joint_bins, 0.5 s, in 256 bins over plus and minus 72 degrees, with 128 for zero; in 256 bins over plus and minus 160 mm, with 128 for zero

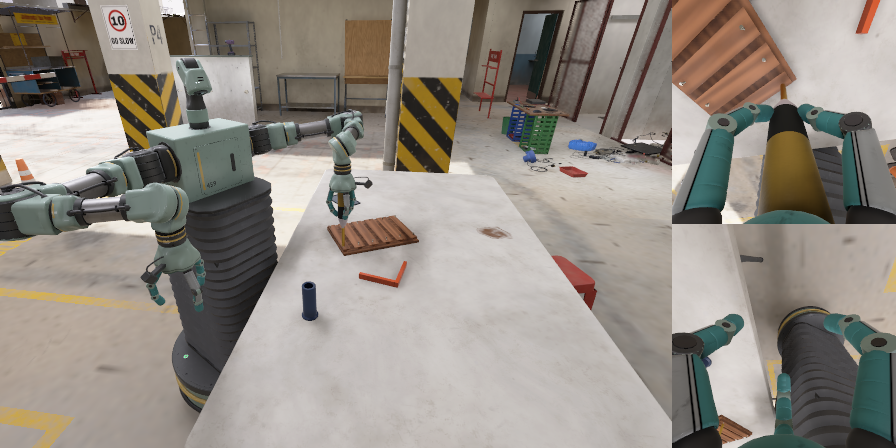R joints 102 66 -98 118 -120 110 20, 411 -340 169, -1 0 -100, -100 7 1, 96, tips 0 -56 147, 48 28 147, -49 28 147. L joints 101 56 -99 122 -118 102 -3, 420 256 158, 4 -2 -100, 80 -60 4, 30, tips 0 25 146, 19 -10 146, -19 -11 146. Torso joints 304. Base. Camera 1095 -630 702, -55 69 -47, 78 62 0

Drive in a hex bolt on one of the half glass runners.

128 128 128 128 128 128 128 172 128 128 128 128 128 128 128 128 128 126 128 128 128 127 127 129 27 129 128 128 127 127 128 128 127 129 128 128 128 128
